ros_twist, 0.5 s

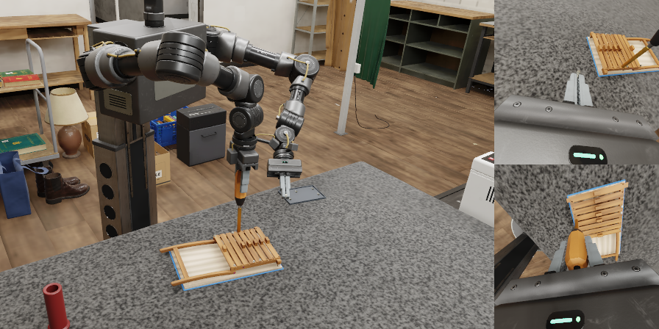R 485 -154 192, -1 -3 -100, 78 -62 1, 31. L 550 23 98, 44 -69 -57, -84 -54 1, 2. Base. Camera 1051 -1158 829, -43 79 -44, 86 50 5

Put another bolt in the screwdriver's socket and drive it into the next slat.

right_twist: {linear: {x: 0.001, y: 0.000, z: -0.001}, angular: {x: 0.00, y: 0.00, z: 0.00}}
right_gripper: {position: 0.000}
left_twist: {linear: {x: -0.017, y: -0.085, z: 0.005}, angular: {x: -0.69, y: -0.28, z: -0.65}}
left_gripper: {position: 0.003}
cmd_vel: {linear: {x: 0.000, y: 0.000}, angular: {z: 0.000}}
